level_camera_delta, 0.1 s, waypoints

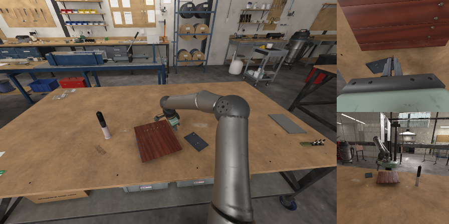R 45 587 607, 25 96 10, -38 0 92, 6. Base. Camera 1455, 0 60 80, 100 0 0

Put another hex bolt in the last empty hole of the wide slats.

R421498511517475470494 B500500500
